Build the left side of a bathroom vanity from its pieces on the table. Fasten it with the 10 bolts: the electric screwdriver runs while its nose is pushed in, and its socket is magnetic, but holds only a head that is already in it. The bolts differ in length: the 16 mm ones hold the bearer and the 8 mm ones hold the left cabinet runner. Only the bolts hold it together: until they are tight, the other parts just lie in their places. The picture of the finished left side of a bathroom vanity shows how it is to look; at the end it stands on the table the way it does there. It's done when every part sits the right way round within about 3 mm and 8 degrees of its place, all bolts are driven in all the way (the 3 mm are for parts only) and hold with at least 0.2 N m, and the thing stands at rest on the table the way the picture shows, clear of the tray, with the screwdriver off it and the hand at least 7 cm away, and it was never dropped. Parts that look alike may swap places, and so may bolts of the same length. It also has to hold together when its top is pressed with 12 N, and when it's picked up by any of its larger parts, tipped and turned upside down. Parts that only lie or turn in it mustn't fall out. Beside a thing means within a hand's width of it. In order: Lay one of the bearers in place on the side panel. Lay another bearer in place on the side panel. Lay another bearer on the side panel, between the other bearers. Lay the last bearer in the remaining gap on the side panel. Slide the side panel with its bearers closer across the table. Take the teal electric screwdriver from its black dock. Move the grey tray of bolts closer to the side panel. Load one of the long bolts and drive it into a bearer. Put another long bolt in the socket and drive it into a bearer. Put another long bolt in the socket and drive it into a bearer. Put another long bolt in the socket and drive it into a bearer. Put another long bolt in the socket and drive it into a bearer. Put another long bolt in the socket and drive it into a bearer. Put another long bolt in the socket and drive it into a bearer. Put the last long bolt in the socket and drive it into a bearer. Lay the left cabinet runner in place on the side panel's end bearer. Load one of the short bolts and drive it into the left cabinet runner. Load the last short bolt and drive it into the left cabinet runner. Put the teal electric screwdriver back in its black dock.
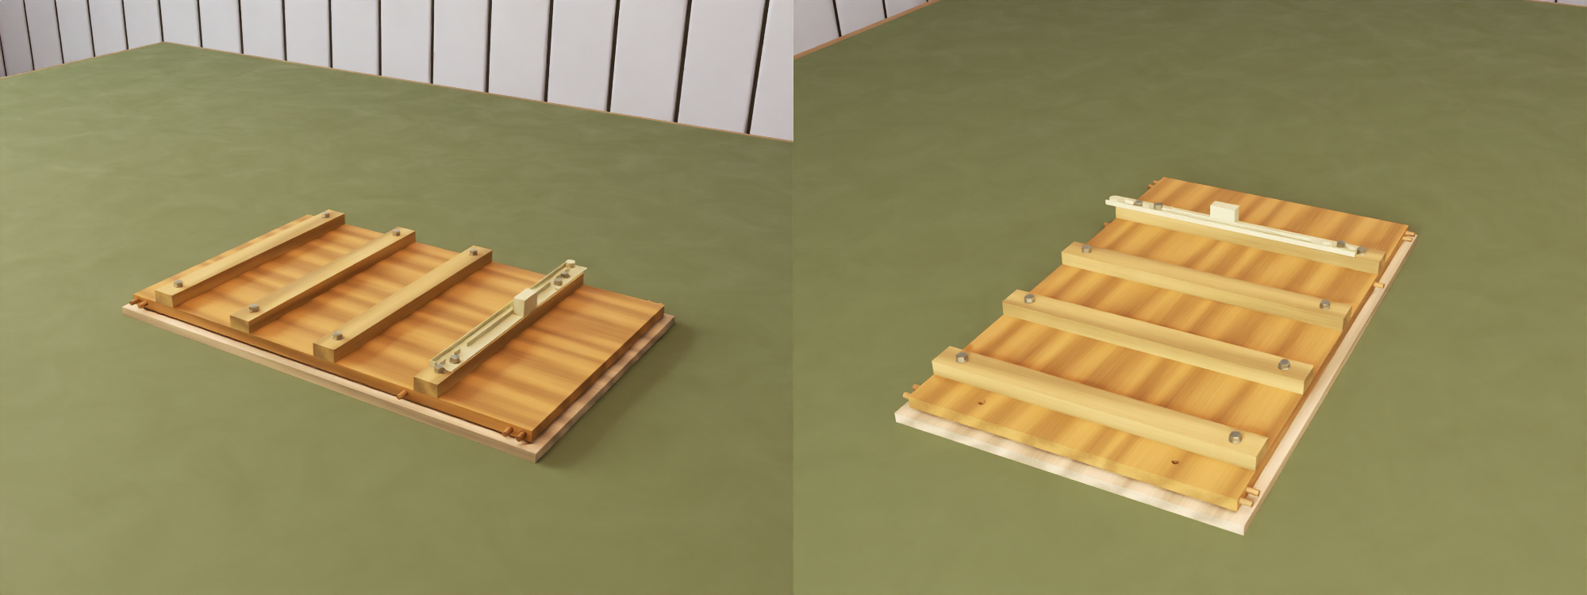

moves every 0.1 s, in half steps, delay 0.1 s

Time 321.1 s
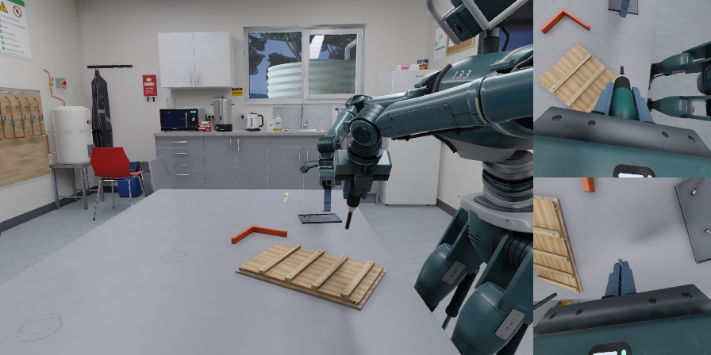C510 R550579521495595469510532594002e589495596 L552543449505575566600499493030e597490354

R506486458491440524500 L506474519511500500500
R507492457493440525500 L504496518
R506490458492440527500 L499502513
R506490458491440528500 L499504507
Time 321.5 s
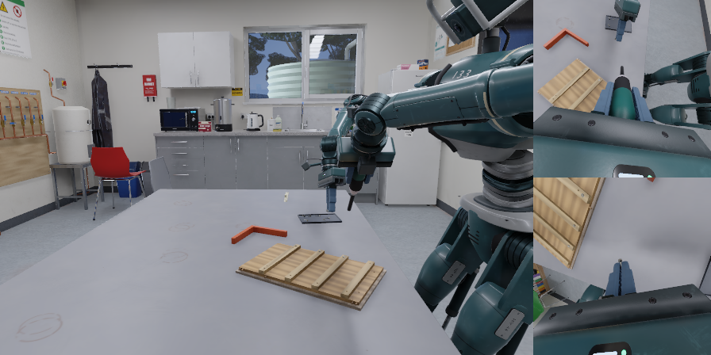C510 R551576512495592461461535585002e587496594 L553539453506570571600499492030e596489355

R506490458493442529500
R505490456494442531500
R505490456492442532500
R505488456492444532500
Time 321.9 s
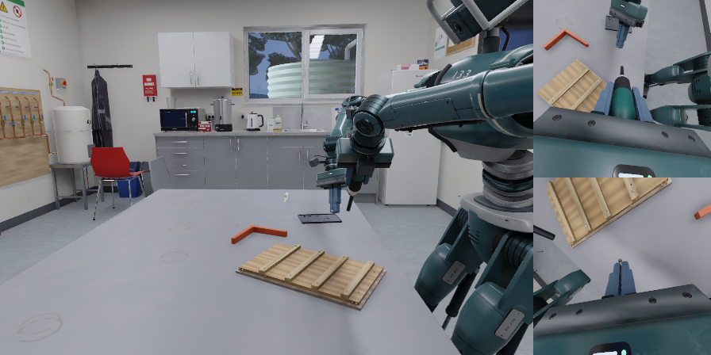C510 R552574502494588453422525557002e584497591 L553539453506571571600499493030e596489355

R505488456493444534500
R507488456492444536500e485498485
R507488457493446538500 Le502498499
R506486460495450537500
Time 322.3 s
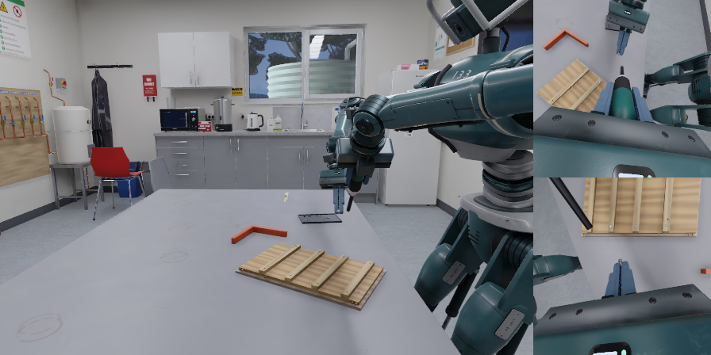C510 R554572493493583445402503518002e581497588 L553539453506571571600499493030e596489355

R505488463495454533500
R504494470496464526500 L502502499502500499500
R502496479496478517500
R501498493499490507500 L500498500
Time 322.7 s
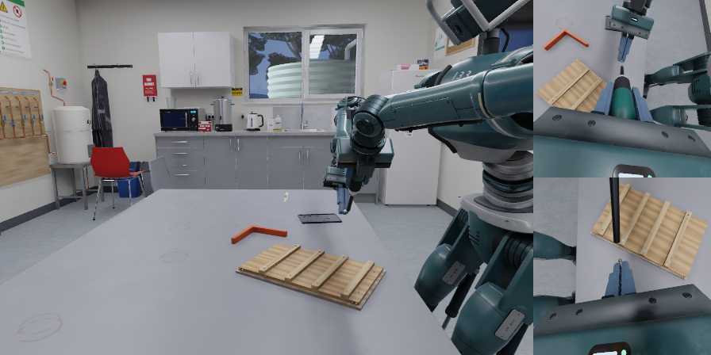C510 R555569486492580440403481488002e579497585 L553539453506570571600499493030e596489355

hold
R500500500
hold
R500500500
hold
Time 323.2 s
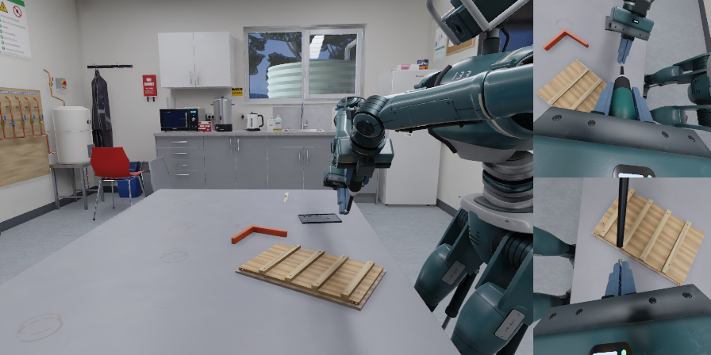C510 R555569485492579440403479485002e579497585 L553539453506570571600499493030e596489355

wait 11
L501500502
L499500507
L497502512
L495504518
L496504517
